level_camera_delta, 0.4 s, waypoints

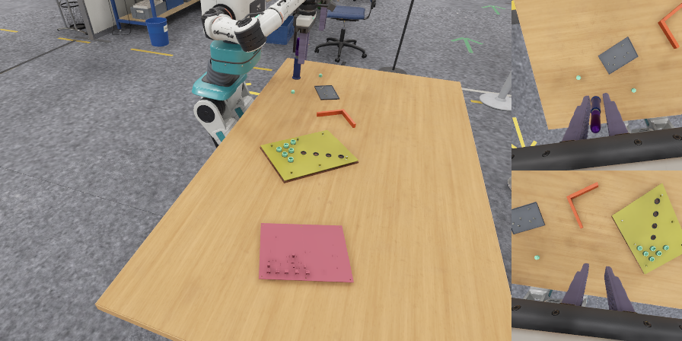R 185 495 1271, 0 100 0, -33 0 -95, 32. L 324 495 1675, 0 100 0, -33 0 -94, 25. Base. Camera 783, 0 64 76, 100 0 0

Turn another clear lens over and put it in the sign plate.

R505496508513500495500 L503516506500505500515 B500500500
